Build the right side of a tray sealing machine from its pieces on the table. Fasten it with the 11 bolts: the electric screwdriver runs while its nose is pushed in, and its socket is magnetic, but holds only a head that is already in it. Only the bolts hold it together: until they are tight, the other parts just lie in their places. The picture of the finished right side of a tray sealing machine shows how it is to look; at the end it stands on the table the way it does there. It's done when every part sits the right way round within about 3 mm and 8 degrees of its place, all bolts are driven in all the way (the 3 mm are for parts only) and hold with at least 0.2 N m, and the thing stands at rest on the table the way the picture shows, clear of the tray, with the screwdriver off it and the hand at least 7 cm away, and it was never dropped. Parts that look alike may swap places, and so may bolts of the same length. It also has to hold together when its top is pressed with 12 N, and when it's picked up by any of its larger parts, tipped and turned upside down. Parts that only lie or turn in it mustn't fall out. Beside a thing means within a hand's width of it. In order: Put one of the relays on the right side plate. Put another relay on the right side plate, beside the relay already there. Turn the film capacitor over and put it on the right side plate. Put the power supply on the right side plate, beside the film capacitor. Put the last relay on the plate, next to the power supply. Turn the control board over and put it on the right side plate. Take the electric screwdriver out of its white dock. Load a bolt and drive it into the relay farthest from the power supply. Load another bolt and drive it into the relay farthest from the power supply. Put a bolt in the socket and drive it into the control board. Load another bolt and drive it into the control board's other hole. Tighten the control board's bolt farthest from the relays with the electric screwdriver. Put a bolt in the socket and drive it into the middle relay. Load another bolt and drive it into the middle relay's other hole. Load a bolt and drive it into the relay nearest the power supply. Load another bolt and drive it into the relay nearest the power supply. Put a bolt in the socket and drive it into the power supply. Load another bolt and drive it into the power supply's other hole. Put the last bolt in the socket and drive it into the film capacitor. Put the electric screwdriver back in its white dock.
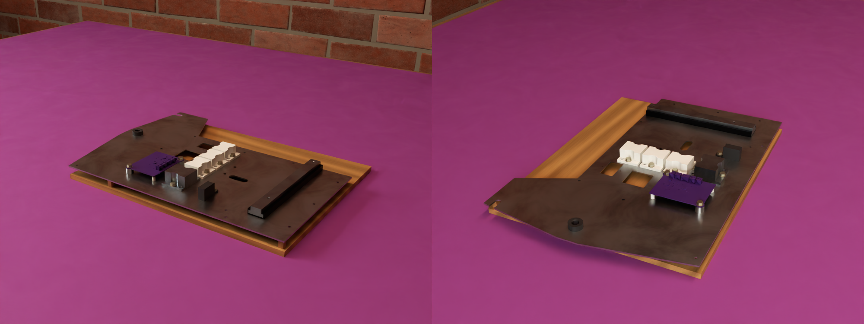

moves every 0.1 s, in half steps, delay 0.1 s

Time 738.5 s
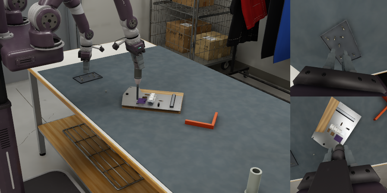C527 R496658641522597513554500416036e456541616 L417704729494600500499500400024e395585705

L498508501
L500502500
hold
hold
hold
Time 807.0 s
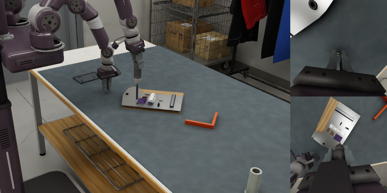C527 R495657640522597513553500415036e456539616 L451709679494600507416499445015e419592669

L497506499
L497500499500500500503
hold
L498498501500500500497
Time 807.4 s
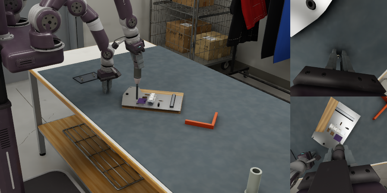C527 R495657640522597513553500415036e456539616 L451711678494600507416499445018e419593669

hold
L496498502499500498497
hold
L497498499502500499497
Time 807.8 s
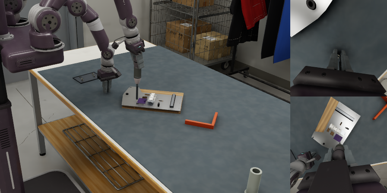C527 R495657640522597513553500415036e456539616 L451711679494600507416499445012e419593670

hold
L497498499500500500497
L498498501
hold
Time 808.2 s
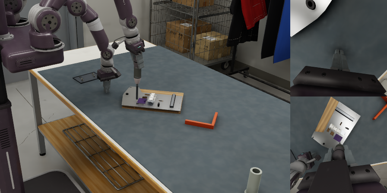C527 R495657640522597513553500415036e456539616 L451711678494600508416499445001e419593669

hold
hold
hold
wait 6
L498494501494500496500
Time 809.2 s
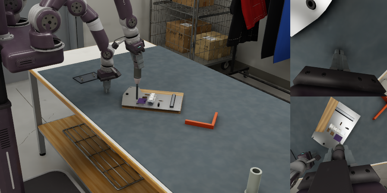C527 R495657640522597513553500415036e456539616 L451711679494600508416499445002e419593669

L496488502488500492500
L495486503479500488500
L496490502472500482500
L496494502470500478500
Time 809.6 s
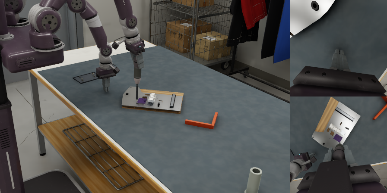C527 R495657640522597513553500415036e456539616 L451709679503600493416499445002e417590676

L497496503468500479500
L497496503468500479500
L497498503468500479500
L496498502468500479500
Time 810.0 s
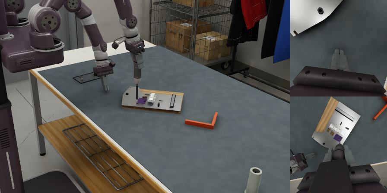C527 R495657641522597513553500415036e456539616 L451708679516595473416499445002e411592682

L496496502468500477500
L496498502468500479500
L496498502472500482500e468544526
Re506500504 L498498501480500485500
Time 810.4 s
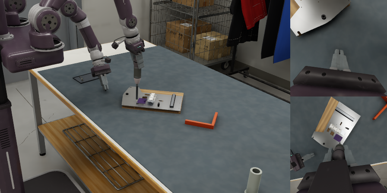C527 R495657641522597513553500415036e456539616 L451708680530583453416499445002e403599689

L497498499487500491500
L498498501493500494500
hold
hold
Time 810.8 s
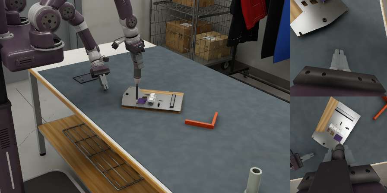C527 R495657641522597513553500415036e457539617 L451708680535577446416500445002e399605692

hold
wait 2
L497500499
L497502499
L497504499
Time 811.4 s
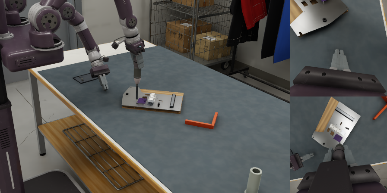C527 R495657641522597513553500415036e456539617 L451708680535577446416500445002e399605692

L497504499
L497498499
hold
hold
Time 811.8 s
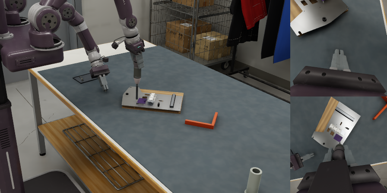C527 R495657641522597513553500415036e456539617 L450709680535577446416500445002e399606692

hold
hold
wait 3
L499498498500500500509
hold
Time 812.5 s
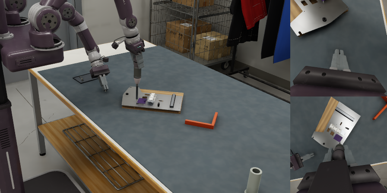C527 R495657641522597513553500415036e456539617 L451709680535577446416500445004e399605692

hold
hold
L497496499
L497486499
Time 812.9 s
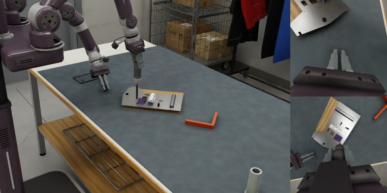C527 R495657641522597513553500415036e456539617 L451709680535577446416500445011e399605692

L499478498503500501504
L498478501510500507500
L496486502517500512500
L493494503526500519500
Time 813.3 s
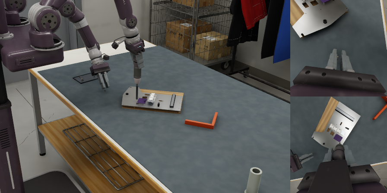C527 R495657641522597513553500415036e456539617 L451705680532580450416500445015e400601691

L493496508534500522503
L493496510538500525500
L491496509539500526503
L492494510538500525500
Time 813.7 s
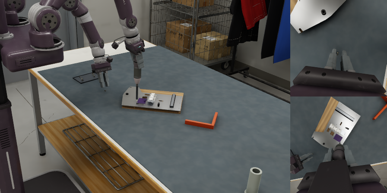C527 R495657640522597513553500415036e456539617 L449705682517594472417499445021e406591686

L492494510537500523500
L493496508532500521500
L494496505525500517503
L494496505519500513500
